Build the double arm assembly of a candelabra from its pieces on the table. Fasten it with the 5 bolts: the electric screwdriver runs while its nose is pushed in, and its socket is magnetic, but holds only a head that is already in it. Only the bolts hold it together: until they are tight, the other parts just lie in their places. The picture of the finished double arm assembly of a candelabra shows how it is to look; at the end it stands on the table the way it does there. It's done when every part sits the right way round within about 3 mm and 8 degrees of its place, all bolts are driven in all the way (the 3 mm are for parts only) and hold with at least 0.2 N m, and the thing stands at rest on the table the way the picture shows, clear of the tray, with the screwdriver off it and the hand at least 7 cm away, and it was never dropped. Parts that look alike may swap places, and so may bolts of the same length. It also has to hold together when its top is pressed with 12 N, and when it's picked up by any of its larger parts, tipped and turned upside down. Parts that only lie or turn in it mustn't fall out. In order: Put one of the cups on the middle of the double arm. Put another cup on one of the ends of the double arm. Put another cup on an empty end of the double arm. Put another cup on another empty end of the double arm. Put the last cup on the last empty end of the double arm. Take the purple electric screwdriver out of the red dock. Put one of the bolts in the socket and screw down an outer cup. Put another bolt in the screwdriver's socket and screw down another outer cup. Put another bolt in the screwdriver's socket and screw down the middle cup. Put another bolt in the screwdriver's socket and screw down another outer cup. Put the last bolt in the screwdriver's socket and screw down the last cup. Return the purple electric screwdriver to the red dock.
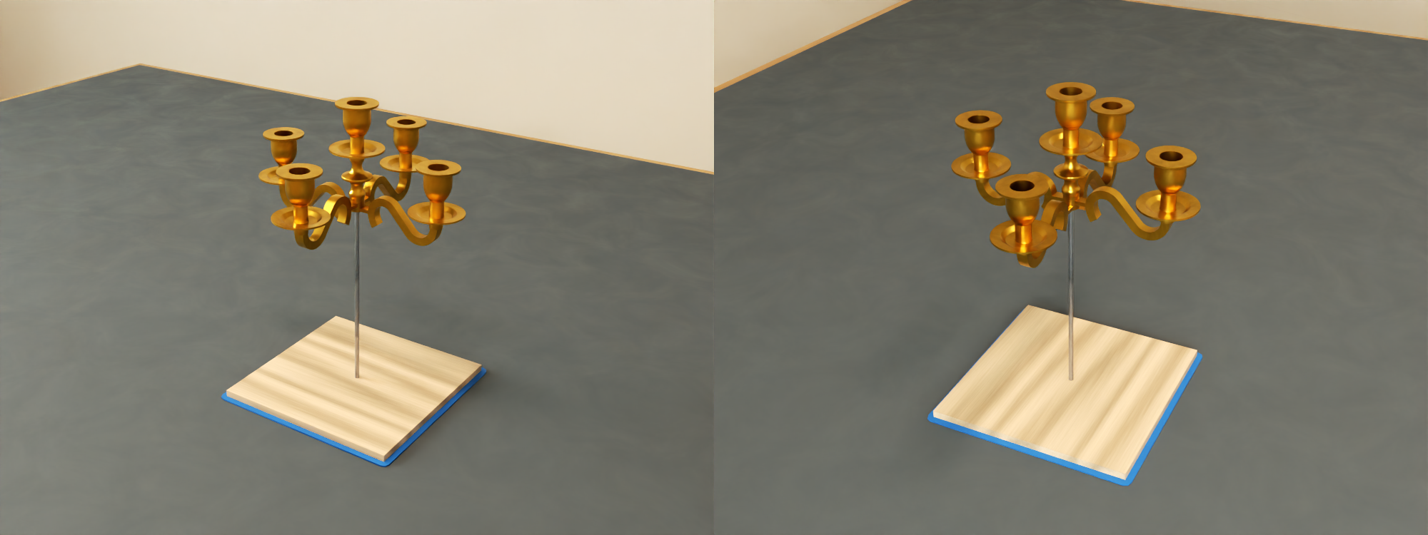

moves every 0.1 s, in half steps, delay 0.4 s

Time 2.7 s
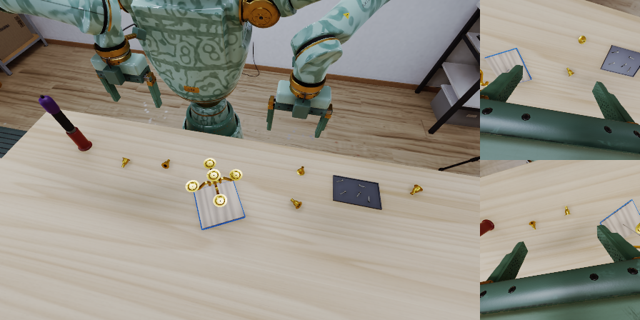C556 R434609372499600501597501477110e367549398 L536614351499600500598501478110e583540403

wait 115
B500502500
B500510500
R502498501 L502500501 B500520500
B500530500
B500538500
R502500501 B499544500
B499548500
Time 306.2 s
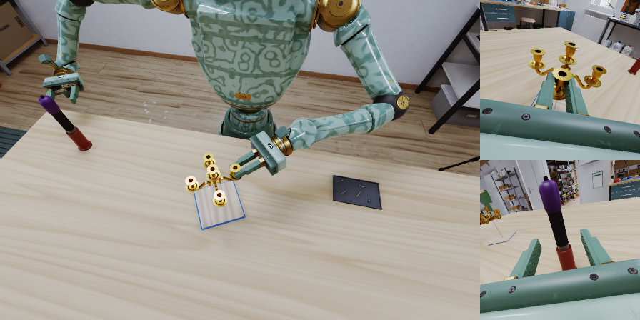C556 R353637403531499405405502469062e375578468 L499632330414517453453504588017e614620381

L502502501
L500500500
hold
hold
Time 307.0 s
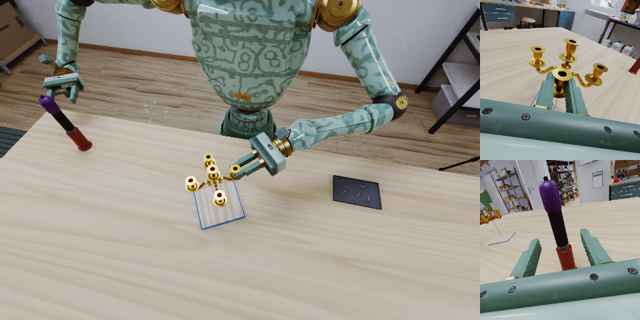C556 R354637403531499405405502469062e375578468 L499633330413517453453504588017e614620381

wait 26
R501500498
R503504493
R508508481
R514516465
R522520451
R523518443
R523514438
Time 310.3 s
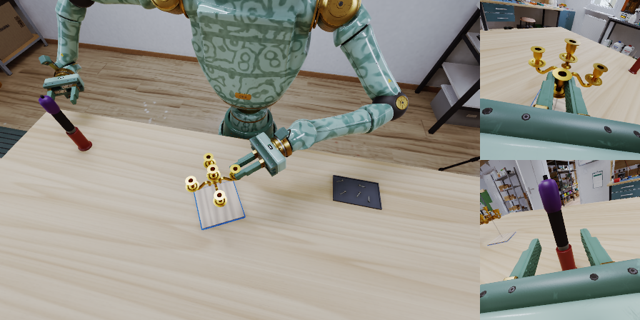C556 R354638401531499405405502469062e375579468 L499633330413517453453504588017e614620381

R519510443
R516504450
R512500466
R506500479
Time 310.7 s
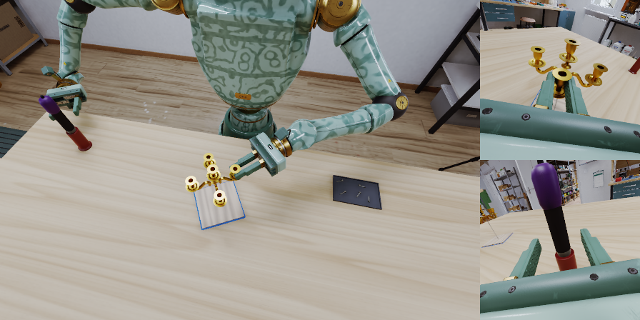C556 R358642391531499405405502469062e375582466 L499633330413517453453504588017e614620381

R503500488
R502498494
hold
R500498500499502502460
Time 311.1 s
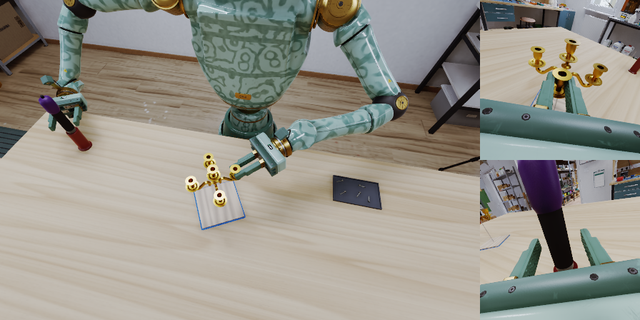C556 R362643381531499405405502469062e375585463 L499633330413517453453504588017e614620381

R500500500500500500460
R500500500500500500460
hold
hold
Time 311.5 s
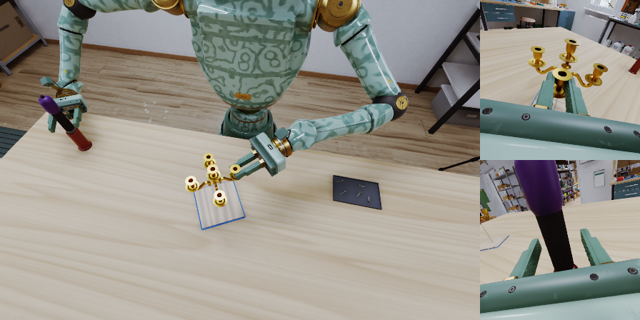C556 R362643380531499405405501469062e375585462 L499633330413517453453504588017e614620381

hold
R501500503500500500460
hold
hold
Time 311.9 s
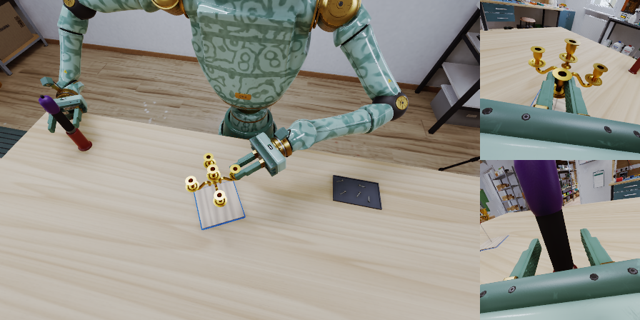C556 R362643380530499405405501470042e375585462 L499633330413517453453504588017e614620381

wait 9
Re503504510
hold
hold
L500498500
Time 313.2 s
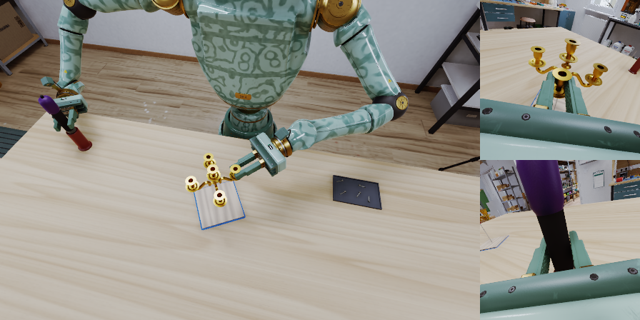C556 R362643380530498405405501470030e375585462 L499633330413517453453504588017e614620381

L500496500
L502494501
L503494503
hold
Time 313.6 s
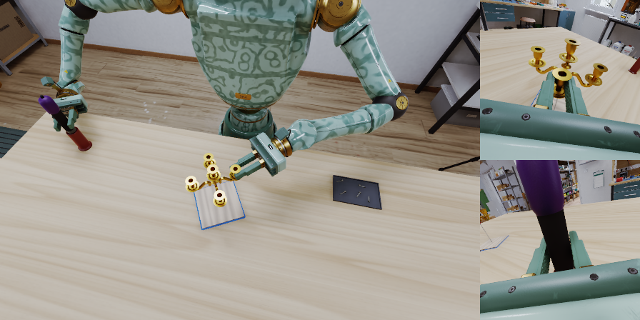C556 R362643380530499405405501469030e375585464 L499633330413517453453504588017e614620381

hold
hold
hold
hold
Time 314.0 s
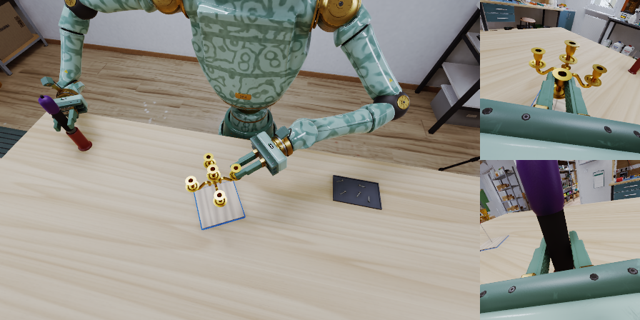C556 R362643380530499405405501470030e375585464 L499632330413517453453504588017e615620381

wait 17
L500500500
hold
L500502500
hold
L499502502
L499502502
L500502500
hold
R500500500
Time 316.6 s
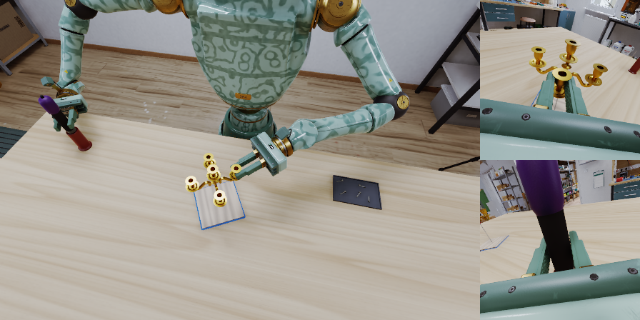C556 R362643380530499405405501470030e375585464 L499632330413517453453504588017e614620381

hold
hold
hold
hold
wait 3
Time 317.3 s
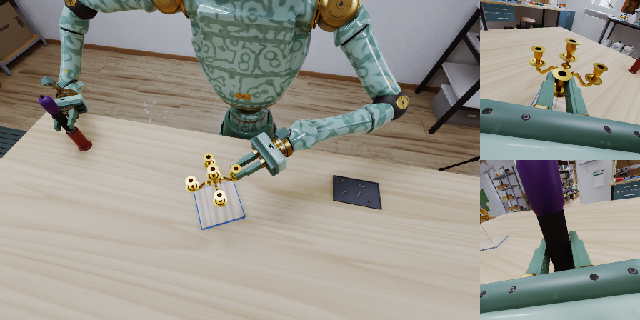C556 R362643380530499405405501469030e375585464 L499633330413517453453504588017e614620381

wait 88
L499500502500500500519
hold
hold
L500498500
hold
L509496506
L521494513
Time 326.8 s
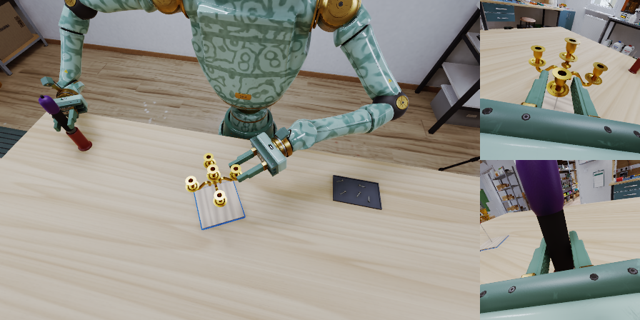C556 R362643380530499405405501469030e375585464 L499633330413517453453504588036e614620381

L547494517506500496500
L572498519515498491540
L593504514522496483540
L604512510531496476535
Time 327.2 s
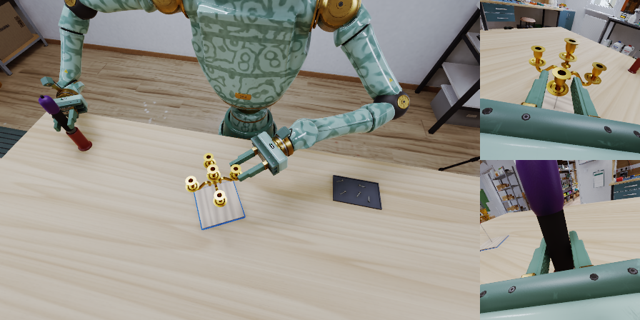C556 R362643380530499405405501469030e375585464 L501632332414517453453504588036e616619383

L608516505538492470500
L606516500541488467500
L608518499543486464500
L611520502546484461500
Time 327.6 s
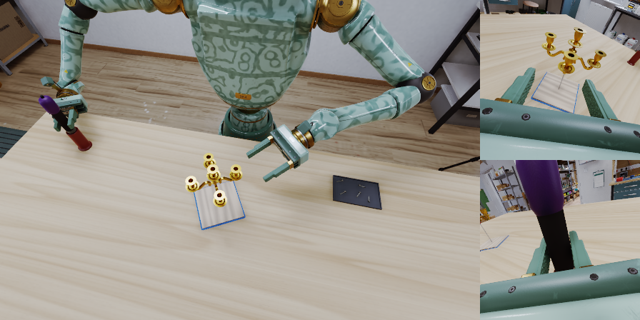C556 R362643380531499405405501469030e375585464 L517633335417531454451498587080e627608385

L612522505548480457500
L610524506546478456500
L614522506544478455500
L621518504540476454500
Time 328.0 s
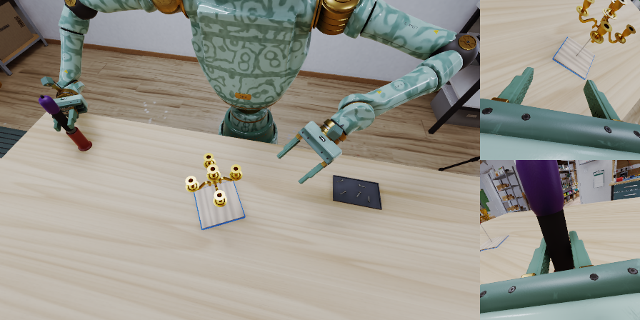C556 R362643380531499405405501469030e375585464 L540637335432562461441485579080e638584388

L622514502536476454500
L618514503531476456500
L613514503527478461500
L607512503521482465500
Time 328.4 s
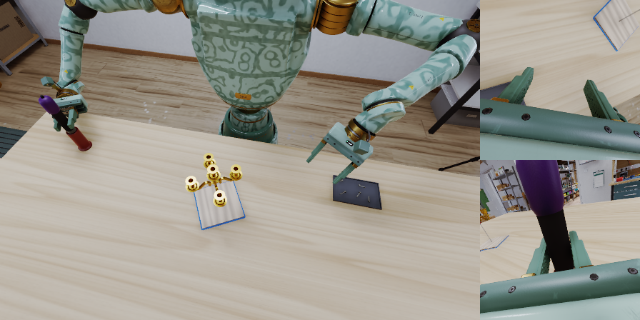C556 R362643380531499405405501469030e375585464 L564641336460589478424482563080e641578393

L584508500514486476500
L555506499509492484500
L529502499504496491500
hold
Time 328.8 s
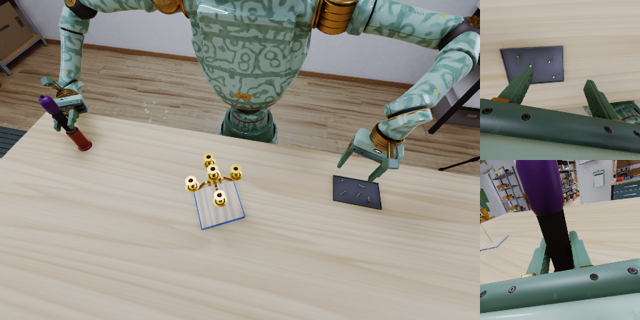C556 R362643380531499405405501469030e375585464 L588645337490599494412494546080e641577394

L503500499
hold
hold
hold
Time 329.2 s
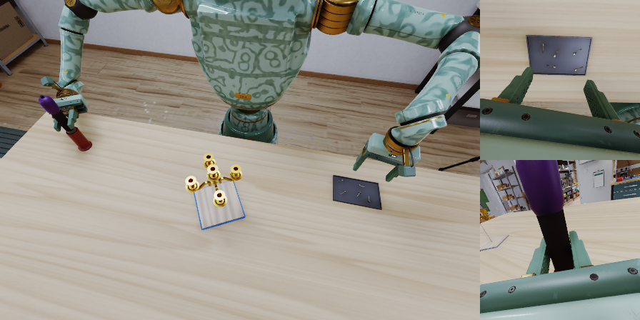C556 R362643380530499405405501469030e375585464 L599646337500600499409500541080e641577395

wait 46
L500498500500500500460
L505508498500500500460
L511522494500498500460
L522546489500496500466
L535568484500492500500
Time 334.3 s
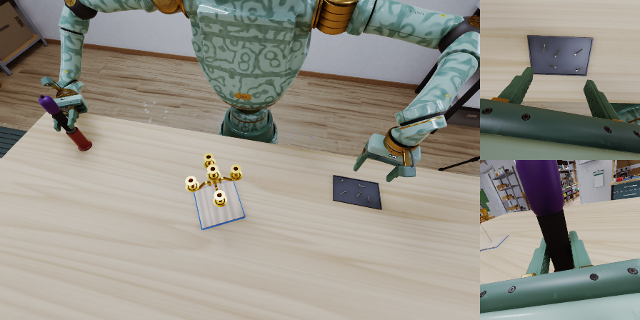C556 R362643380530499405405501469030e375585464 L599646336500600499409501541080e641577394

L537576485500492500500
L527570487500494500500
L516552493498496499500
L508530497
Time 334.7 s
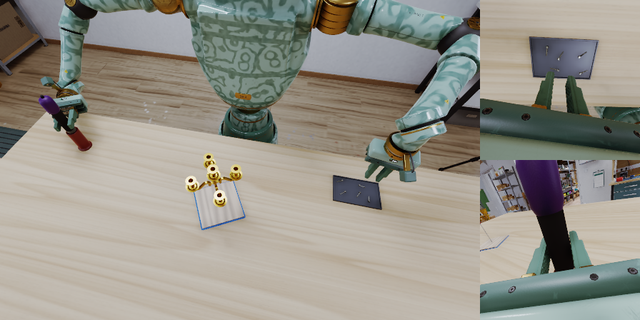C556 R362643380531499405405501469030e375585464 L601651335500600499408501540009e641578394

L503512499
hold
hold
hold
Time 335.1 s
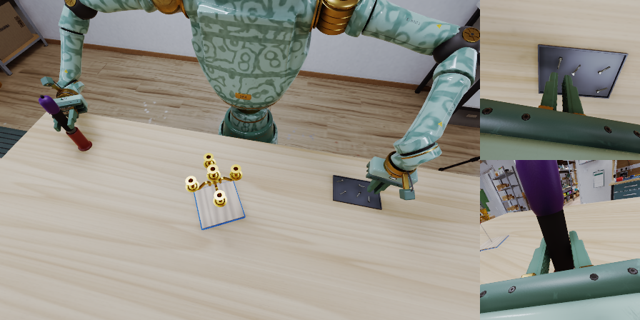C556 R362643380530499405405501469030e375585464 L607666332500600500406501535009e639582391

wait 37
L500500500
L501504498
L500508496500498500500
L498508495
L498508495
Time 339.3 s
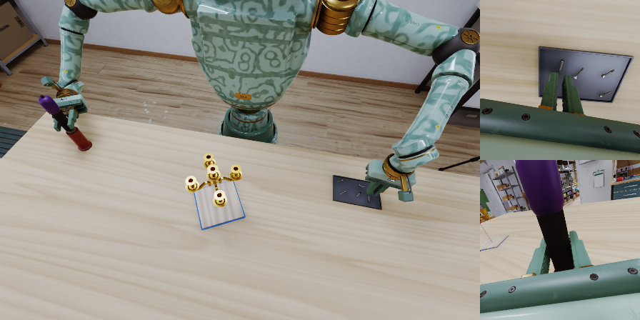C556 R362643380530499405405501469030e375585464 L608667332501600499406501535009e639582391

L500508496
L500510496500498500500
L499510497
L499508497
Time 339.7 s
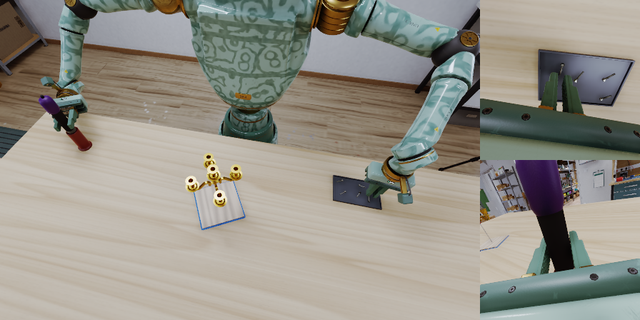C556 R362643380530499405405501469030e375585464 L607669331501600499406501534009e639583390

L498506499
L498506499
L500504500
L500502500
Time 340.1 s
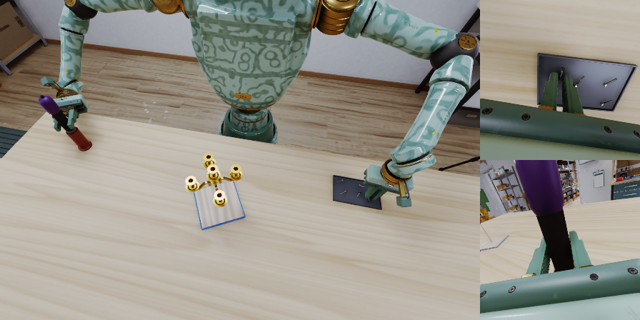C556 R362643380530499405405501469030e375585464 L607671330501600499406501533009e638584388

L500502500
L500504500
hold
L500502500
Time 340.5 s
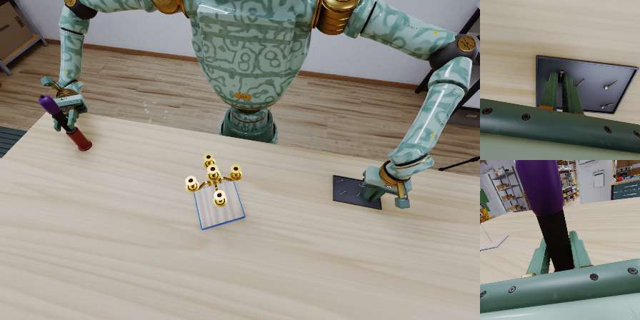C556 R362643380530499405405501469030e375585464 L607672330500600499406501534009e637584388

L499502502
L500500500
hold
hold
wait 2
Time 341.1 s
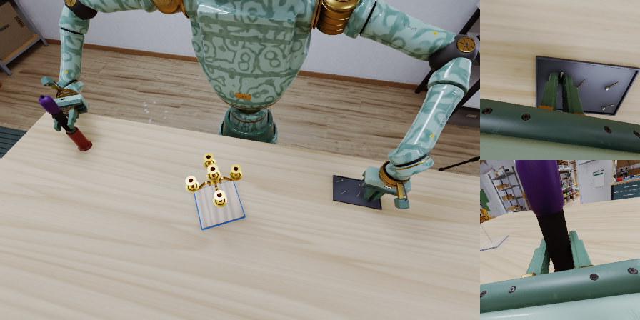C556 R362643380530499405405501469030e375585464 L607673330501600499406501534009e637585388

L500500500500500500503
L500500500500500500503
L500500500500500500496
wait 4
L497498497
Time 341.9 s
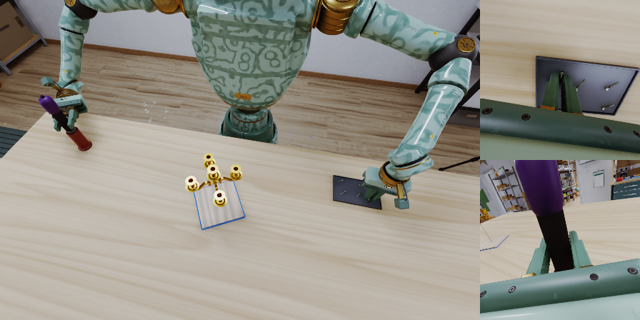C556 R362643380530499405405501469030e375585464 L607673330500600499406501533006e637585387

L496498494500500500503
L498500495500500500504
L499500497500500500504
L500498500500500500497
hold
L500500500500500500497
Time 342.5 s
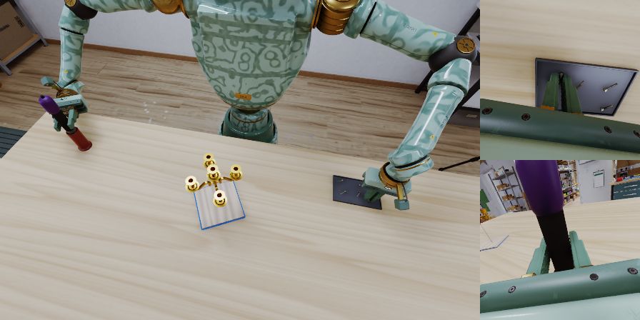C556 R362643380530499405405501469030e375585464 L607673329500600499406501533010e637585387

hold
hold
hold
hold
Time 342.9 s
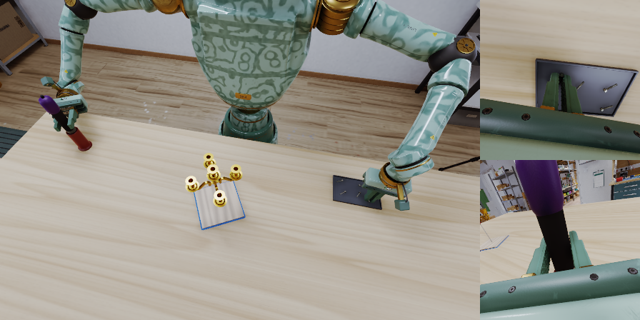C556 R362643380530499405405501469030e375585464 L607673329500600499406501533006e637585387

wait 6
L499500502500500500503
hold
hold
L500496500
L500490500
L501480507
L507474516498502499500
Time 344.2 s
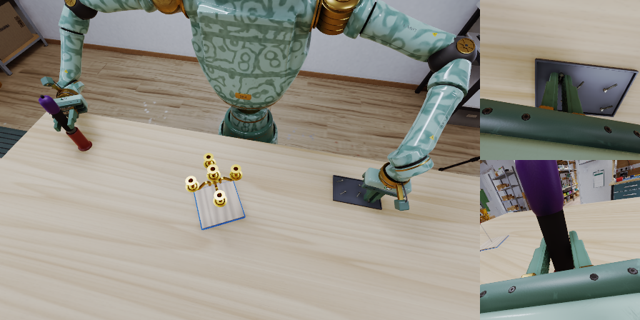C556 R362643380530499405405501469029e375585464 L607673329500600499406501533008e637585387

L508476516
L505484513
L503494508
L500498504
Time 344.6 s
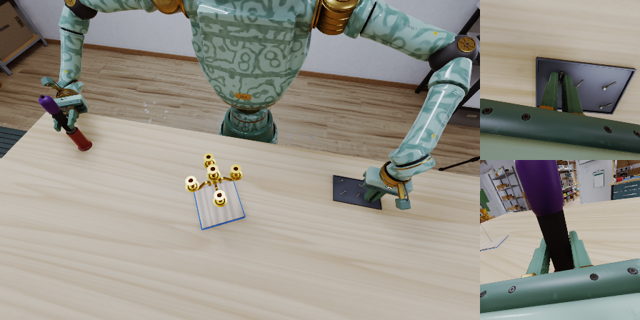C556 R362643380530499405405501469029e375585464 L607671330500600499406501534008e637584388

hold
hold
hold
hold
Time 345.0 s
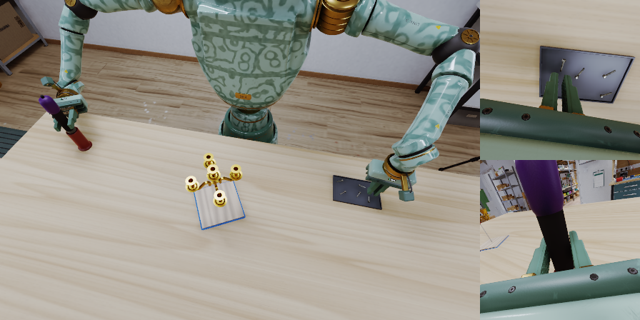C556 R362643380530499405405501469029e375585464 L608667332501600498406501534008e639582391

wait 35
L501500498
L500502496
L498504495
L498506495
L498506495500502500500
L498508495
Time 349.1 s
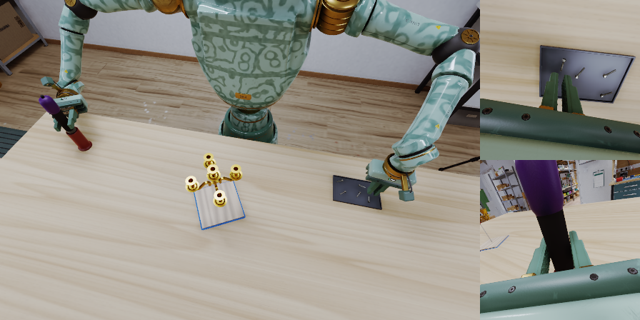C556 R362643380530499405405501469029e375585464 L608668332501600499406501534008e639582391

L498508495500502500500
L498506495
L498506495
L497508497
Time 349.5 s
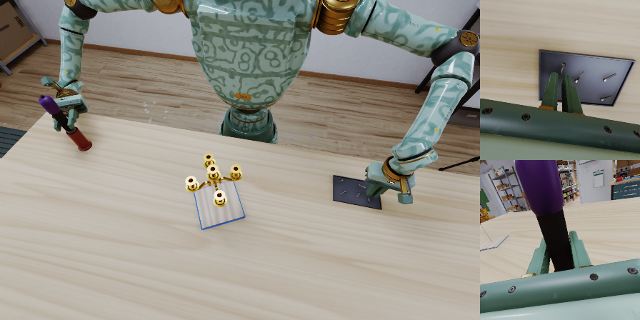C556 R362643380530499405405501469029e375585464 L608669331501600499406501535008e638583389

L498508499
L500506500
L500504500
L500504500
